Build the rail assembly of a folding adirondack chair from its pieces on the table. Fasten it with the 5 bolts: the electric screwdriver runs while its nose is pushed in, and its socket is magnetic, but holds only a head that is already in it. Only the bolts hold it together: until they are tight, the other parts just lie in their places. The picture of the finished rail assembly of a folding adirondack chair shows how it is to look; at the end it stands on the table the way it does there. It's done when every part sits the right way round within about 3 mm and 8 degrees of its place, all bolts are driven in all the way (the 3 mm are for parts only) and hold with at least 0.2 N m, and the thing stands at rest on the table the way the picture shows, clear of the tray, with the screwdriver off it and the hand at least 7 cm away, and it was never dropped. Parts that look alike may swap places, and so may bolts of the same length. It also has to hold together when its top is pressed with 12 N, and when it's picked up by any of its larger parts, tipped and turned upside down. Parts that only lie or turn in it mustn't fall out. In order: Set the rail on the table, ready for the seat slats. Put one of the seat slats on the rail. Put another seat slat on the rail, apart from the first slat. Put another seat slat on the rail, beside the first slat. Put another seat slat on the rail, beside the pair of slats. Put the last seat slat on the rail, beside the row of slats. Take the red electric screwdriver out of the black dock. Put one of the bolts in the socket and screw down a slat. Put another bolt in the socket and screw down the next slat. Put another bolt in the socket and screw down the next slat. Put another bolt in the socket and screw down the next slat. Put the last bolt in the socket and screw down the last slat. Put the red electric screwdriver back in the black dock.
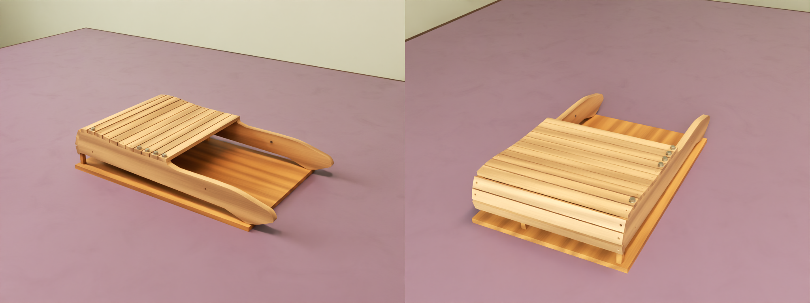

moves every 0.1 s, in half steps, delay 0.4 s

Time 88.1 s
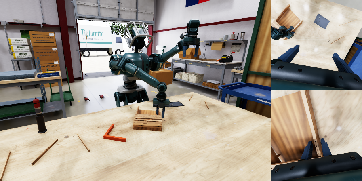C517 R546623478500600496599499485023e480532495 L601518515494600501587505549110e608499583

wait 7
R500500500
R500498500
R500494500
R500488500
R500482500
R497480501500502500500
R493476501499506502500
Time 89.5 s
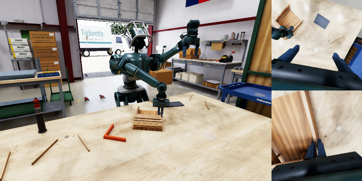C517 R546623478500600496599499484008e480532495 L601518515494600501587505549110e608499583

R487476500501510503500
R479478500500514504500
R470482500501520503500
R462482500499526502500
R454486500501532503500e453488491
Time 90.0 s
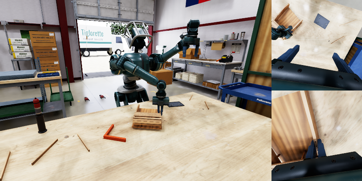C517 R545618478501600496598498482008e478530494 L601518514494600501587505549110e608499583

R447488501501538503500
R440494502501544503500e436500488
R436496502499546502500
R431498501501548503500e430500494
R431500501501548503500e428510498
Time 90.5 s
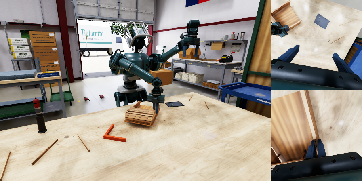C517 R536614478500600497592499460008e470525493 L601518515494600501587505549110e608499584

R436502502501546503500
R443504501501542503500
R453506499502536501500
R459510501502528501500e458516502
R465512502504522502500
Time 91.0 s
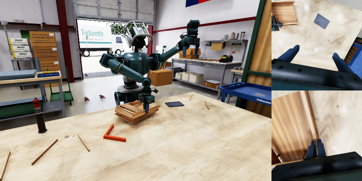C517 R519614477499600496566498425008e453525491 L601518515494600501587505549110e608499584

R474512502503518504500
R484510500501512503500
R490510501502506501500
R495510502
R499508502
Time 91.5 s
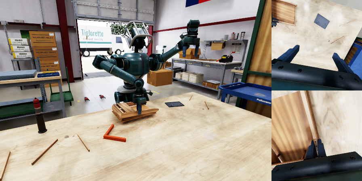C517 R508617477498600497542499409008e441528492 L601518514494600501587505549110e608499584

R502506501
R500504500502502501500
hold
R499498502
hold
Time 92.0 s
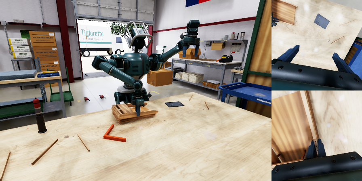C517 R507620477498600497539499408008e439529492 L601518515494600501587505549110e608499584

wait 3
R500498500
R500500500
R500502500
R499504502
R499506502
R499506502
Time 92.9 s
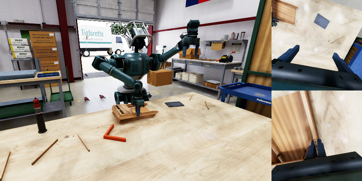C517 R507620477498600497538499407008e440530492 L601518515494600501587505549110e608499584

R500504500
R500504500
R501506503
hold
R500498500502500501500
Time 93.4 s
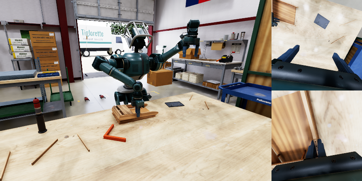C517 R506622477498600497538499407008e440530492 L601518515494600501587505549110e608499584

hold
hold
hold
R499498502
hold
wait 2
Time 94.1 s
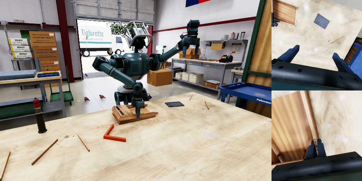C517 R507623477497600498538499407008e441531491 L601518515494600501587505549110e608499584

hold
R501500503500500500536
R501502503
hold
R500502500500500500500
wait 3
R498496499
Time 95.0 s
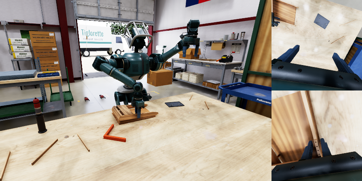C517 R507623477497600497538499407030e440531491 L601518515494600501587505549110e608499584

R498488499
R500478500
R502468501
R500462500
R500462500
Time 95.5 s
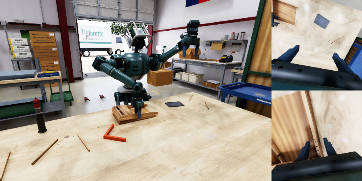C517 R506622477497600497538499407044e440531491 L601518515494600501587505549110e608499584

R501468498
R500478500
R498488499
R500494500
hold
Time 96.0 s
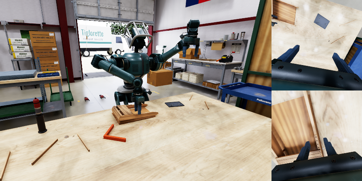C517 R507614477498600497538498407044e438527492 L601518515494600501587505549110e608499584

R500500500
hold
hold
hold
hold
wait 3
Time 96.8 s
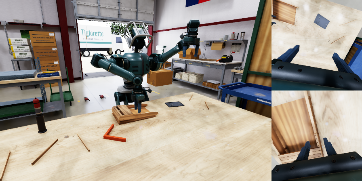C517 R506611477497600497538499407044e437526493 L601518515494600501587505549110e608499584

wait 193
R500498500 L502504501500498500460
R497492501 L505512503500490500460
R494484503500502500500 L512524507500480500460e512498520
R482476508500504500500 L518538512500470500460e514492533
R469470515500508500500 L525552518500460500460e521496541
R455464521500512500500 L532566522500448500460
R441464525500516500500 L538578523500438500460
R430466533500518500500 L541586525500434500500
R422468535502520501500e409518542 L541588525500432500500e535528541
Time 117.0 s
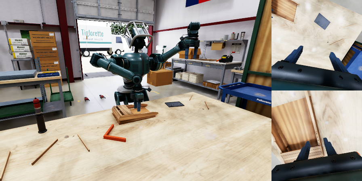C517 R505608478497600497537499407044e435525494 L603523516494600500580505560083e610499587

R419468536502522501500 L540588526500432500500
R420468534502522501500 L540586526500432500500
R423468533500520500500 L543586525500432500500
R429472530500518500500 L545586526500432500500
R440476527502516501500 L543588525500432500500
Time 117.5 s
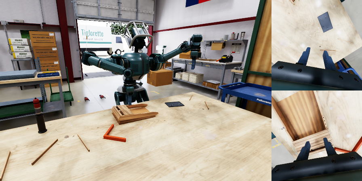C517 R489599485498600498523498403044e416524502 L614543523495600497537504593038e619505598

R455480521501512503500 L542588527500432500500
R470486513501508503500 L542588527498432499500
R482492508 L543586525498432499500
R492498502500502500500 L541588525500432500500
R498500499 L541588525500432500500e514542517
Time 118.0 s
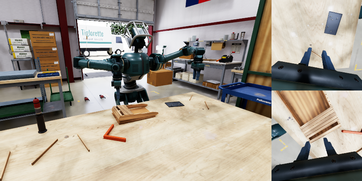C517 R470592493498600498505498400044e396533516 L625566531497600495476504597034e626514606

L539588525500434500500
L538584523500440500500
L531582519500450500500
L524578515498460499500
L517570511498472499500
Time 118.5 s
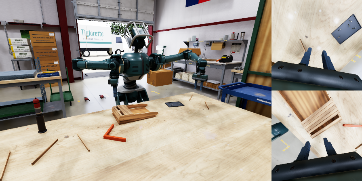C517 R465590495497600498501498400044e392536520 L636589539501600495424504565034e630523611

L508558507500484500500
L504546502
L502532501
L500520500
L500510500
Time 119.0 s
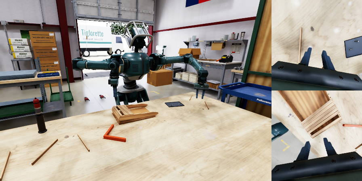C517 R465590495497600498501498400044e392535520 L642610544503600495404504528034e631532612

hold
hold
hold
hold
hold
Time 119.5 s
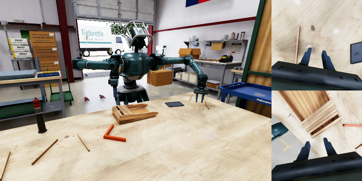C517 R465590495497600498501498400044e392535520 L643618545503600495404504526034e631535611

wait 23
L503500499
L508502498500498500500
L516502495
L524504493
L535504489
L543506487
L548506487
L548506487
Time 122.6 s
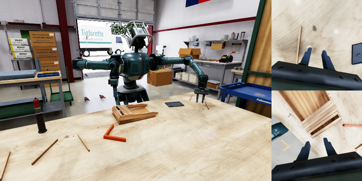C517 R465590495497600498501498400044e392535520 L644619544503600495403504525034e631535610

L544508490
L537510490
L527514492
L517514493499500497500
L510514499
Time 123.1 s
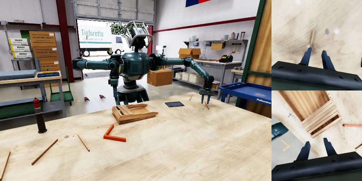C517 R465590495497600498501498400044e392535520 L656620541503600495403504525034e630538604

L504510500
L500508500
hold
hold
L500498500500500500475
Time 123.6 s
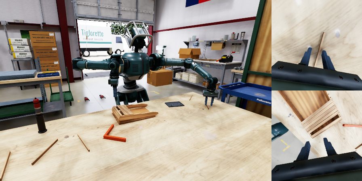C517 R465590495497600498501498400044e392535520 L662623539504600495403505525034e629542599

hold
hold
hold
hold
hold
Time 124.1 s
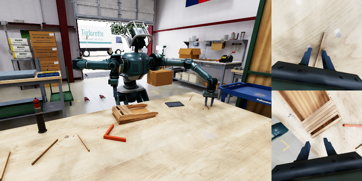C517 R465590495497600498501498400044e392535520 L662624539504600495403505525031e629542599

hold
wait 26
L500500500500500500514
hold
hold
hold
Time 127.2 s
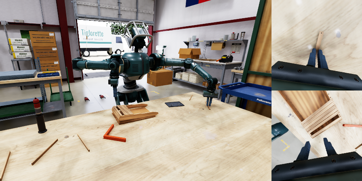C517 R465590495497600498501498400044e392535520 L662624539504600495403505525008e629542599

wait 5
L500502500
L500506500
L500508500
L500510500
L502510501
L502508501
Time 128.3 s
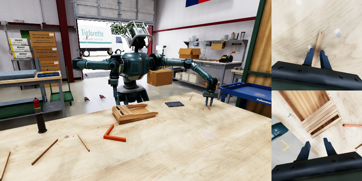C517 R465590495497600498501498400044e392535520 L662624539504600495403505525022e629542599

L500508500
L498506499
L500500500
hold
hold
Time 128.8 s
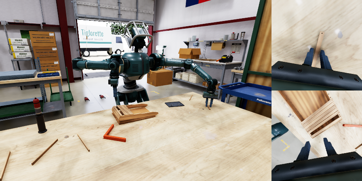C517 R465590495497600498501498400044e392535520 L662626539504600495403505525022e629543599

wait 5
L498498499
hold
hold
L500500500500500500497
hold
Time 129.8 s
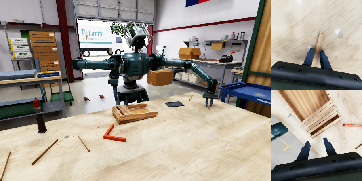C517 R465590495497600498501498400044e392535520 L662626539504600495403505525022e629544599

L500500500500500500497
hold
L500500500500500500497
hold
L500500500500500500497
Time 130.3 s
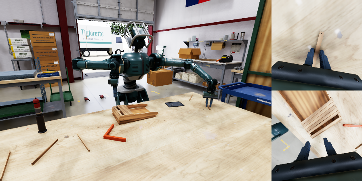C517 R465590495497600498501498400044e392535520 L662626539504600495403505525019e629543599

hold
L500500500500500500497
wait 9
L500494500
L500486500
L502476501
L503466499
L500452500
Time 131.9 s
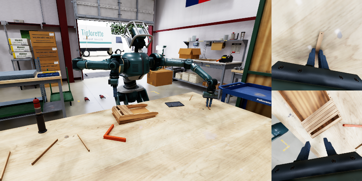C517 R465590495497600498501498400044e392535520 L662626539504600495403505525011e629543599

L497440501
L499434502
L500434500
L499442497
L499452497
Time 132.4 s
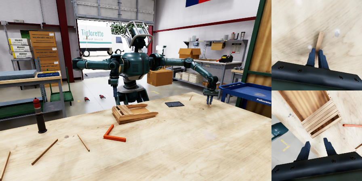C517 R465590495497600498501498400044e392535520 L662619539504600495403505525011e630540601

L500466500
L501478503
L502488501
L500496500
hold
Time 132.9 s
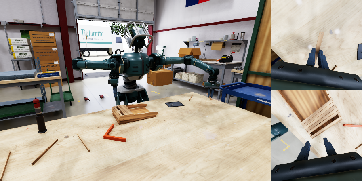C517 R465590495497600498501498400044e392535520 L662603539504600495403505525011e630533604

hold
hold
hold
hold
B500499500
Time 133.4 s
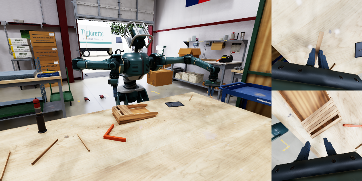C517 R465590495497600498501498400044e392535520 L662600539504600495403505525011e630532605

B500497500
B500493500
B500490500
B500486500
B500483500
B499480500
B499478500
B500475500
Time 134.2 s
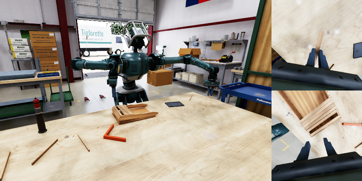C517 R463590493497600498501498400044e390535519 L659600538504600495403505525011e628532603

B500472500
B500469500
B499467500
B499465500
B499464500
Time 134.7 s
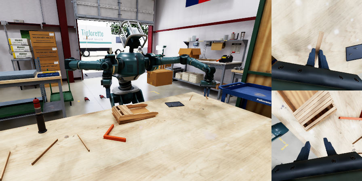C517 R453590488497600498501498400044e381535514 L649600533504600495403505525011e618532599

B500462501
B500461501
B500460500
B499460500
B499459500
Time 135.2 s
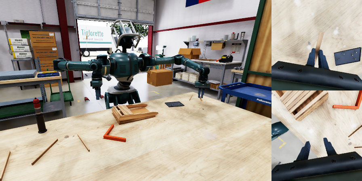C517 R438590481497600498501498400044e365535506 L635600525504600495403505525011e603532591

B499459500
B500460500
B500460500
B499461500
B499462500
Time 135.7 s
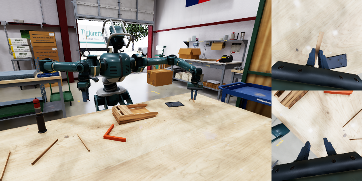C517 R418590470497600498501498400044e347535496 L614600515504600495403505525011e584532581

B499464500
B500465500
B500467500
B500469500
B499472500
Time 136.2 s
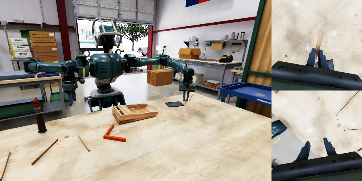C517 R400590460497600498501498400044e328535487 L596600505504600495403505525011e566532571

B499475501
B500477501
B500480500
B500483500
B500486500
